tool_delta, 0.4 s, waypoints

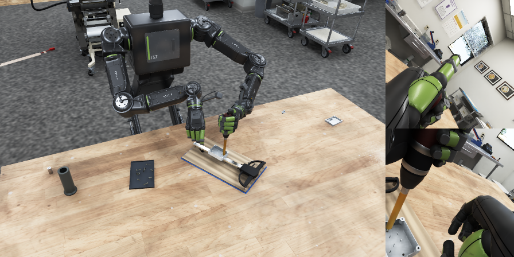R 45 814 934, 13 95 -29, -4 -29 -96, 2, tips 18 35 106, 18 59 107, 6 44 74, -10 40 66, -22 39 60. L 80 673 907, -92 -13 -36, -38 15 91, 0, tips 68 -94 80, 21 -38 74, 5 -32 68, -11 -31 66, -29 -44 75. Base. Camera 907, 0 62 79, 100 -1 0

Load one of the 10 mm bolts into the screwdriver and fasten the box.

R500500500500500500499t500501500i500500500m500500500r500500500l500500500 L501499500500500499500t497498500i500500496m500498495r500498496l500500499 B500500500
